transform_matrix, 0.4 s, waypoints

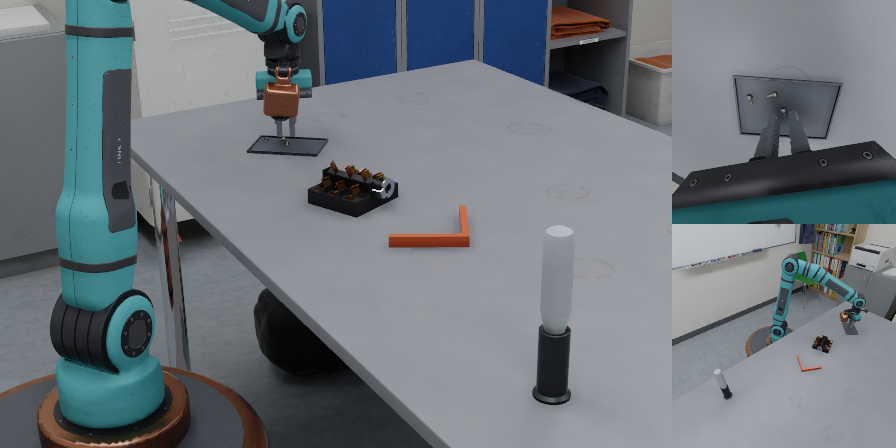R 668 9 37, 0 0 -100, 54 -84 -1, 15. Base. Camera -1161 -1178 764, 79 47 -40, 49 -87 -3
matrix: 0.840 0.543 -0.004 0.668 0.543 -0.840 0.005 0.009 -0.001 -0.006 -1.000 0.037; gripper: 0.015
base: 0.000 0.000 0.000

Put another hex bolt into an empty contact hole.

matrix: 0.830 0.557 -0.006 0.673 0.557 -0.830 0.007 0.010 -0.002 -0.009 -1.000 0.016
